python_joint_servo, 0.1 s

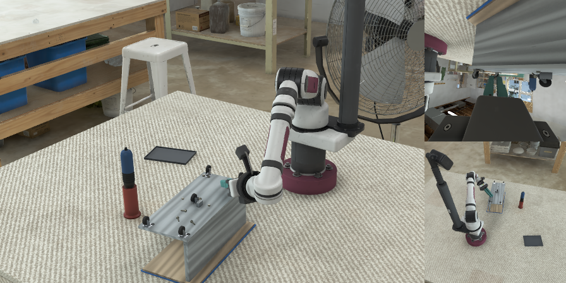R joints -20 62 68 -89 136 -82, 369 -19 151, -46 -80 -39, 87 -50 0, 6. Camera 1475 824 887, -71 -57 -41, -61 79 -3
arm.servo_j([-0.348, 1.086, 1.189, -1.556, 2.373, -1.425])
arm.gripper.move(0.006)

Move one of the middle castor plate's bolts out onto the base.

arm.servo_j([-0.353, 1.111, 1.189, -1.547, 2.353, -1.400])
